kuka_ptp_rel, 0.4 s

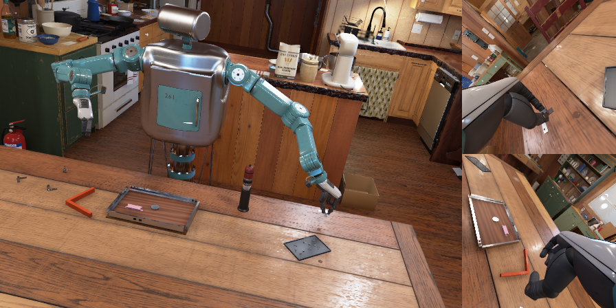R joints 54 67 -44 122 68 -68 19, 464 -265 243, 0 -1 -100, 87 49 0, 21, tips 16 21 107, 17 72 107, 6 43 74. L joints 22 66 -24 68 32 -72 91, 390 694 61, -1 0 -100, 2 -100 0, 0, tips 15 -37 125, 16 -55 126, 7 -45 64. Torso joints 321. Base. Camera 1773 418 911, -89 -9 -44, -15 98 12

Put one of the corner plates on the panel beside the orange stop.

R: GRIP(21.8)
L: PTP_REL {A1 2.13, A2 1.74, A3 -0.51, A4 14.04, A5 0.79, A6 -4.59, A7 -6.21}
